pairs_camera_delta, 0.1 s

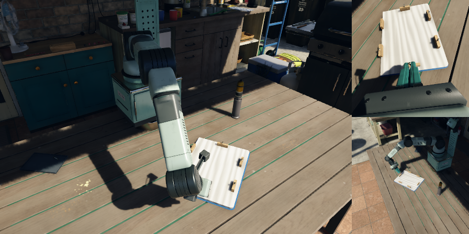R 77 228 815, 26 31 91, 92 20 -33, 6. Camera 697, 1 -84 -55

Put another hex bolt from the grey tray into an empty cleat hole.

position x=+7 y=+8 z=+6 rotation rx=+1.0 ry=+0.4 rz=+0.8 grip=-6
